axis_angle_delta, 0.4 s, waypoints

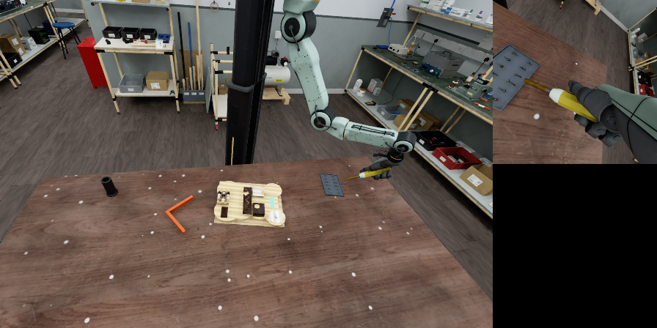R 655 -88 834, 23 -41 -88, -16 88 -45, 0, tips 79 115 95, 28 48 95, 7 41 75, -14 39 65. Base. Camera 327 -1051 1592, -26 69 -68, 90 43 9

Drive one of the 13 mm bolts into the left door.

position: 0.0 0.0 0.1; rotation: 0.40 0.92 0.01 0.2; thumb: 0.0 -0.1 0.1; index: 0.0 0.0 -0.3; middle: 0.0 0.2 -0.5; ring: -0.1 0.4 -0.3
base: 0.0 0.0 0.0
